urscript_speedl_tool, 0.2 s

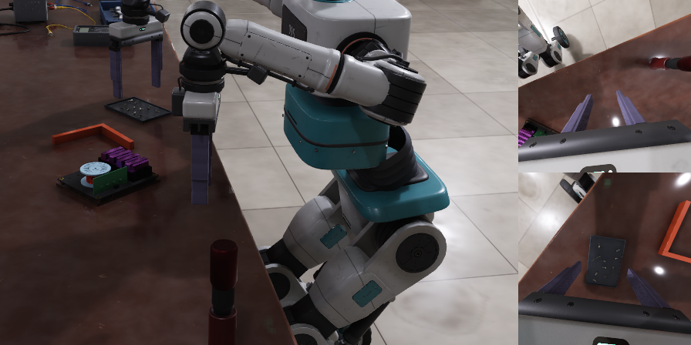R -274 696 1983, 0 100 0, -68 0 -73, 110. L -69 581 1197, 0 100 0, -2 0 -100, 58. Base. Camera 758, 2 42 91, 100 -4 0

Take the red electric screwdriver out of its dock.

speedl(in_tool([0.000, 0.000, 0.000, 0.00, 0.00, 0.00]), a=5) # right
rq_move(36) # right
speedl(in_tool([0.001, 0.022, -0.005, 0.00, 0.00, 0.04]), a=5) # left
rq_move(89) # left
set_base([0.000, 0.000, 0.00])
